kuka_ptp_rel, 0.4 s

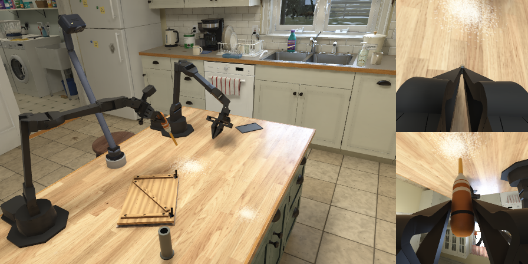R joints 68 12 79 -4 38 2, 283 66 280, 33 71 -62, -92 39 -5, 31. L joints -3 8 119 37 68 70, 379 374 70, -11 -57 -81, -99 0 14, 2. Camera 1051 -849 784, -48 76 -44, 86 51 -5

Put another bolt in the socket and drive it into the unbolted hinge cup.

R: PTP_REL {A1 0.41, A2 -0.83, A3 3.50, A4 -0.36, A5 -4.73, A6 -0.55}
R: GRIP(26.6)
L: PTP_REL {A1 12.35, A2 1.96, A3 -0.73, A4 8.56, A5 1.34, A6 2.81}
L: GRIP(0.9)
